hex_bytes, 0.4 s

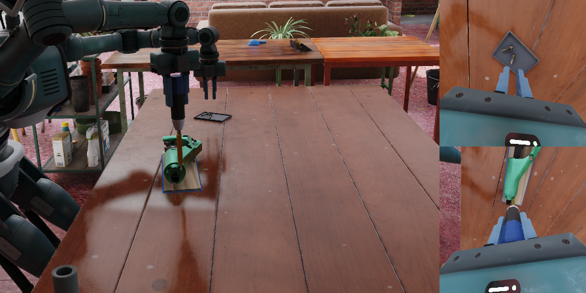R -114 361 1343, 0 100 0, 86 0 52, 31. L -46 506 1932, 0 100 0, 100 0 1, 16. Base. Camera 591, -1 34 94, 100 2 0

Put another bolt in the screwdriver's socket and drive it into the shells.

816821800800800800FFF800800800800800800DA9800800800
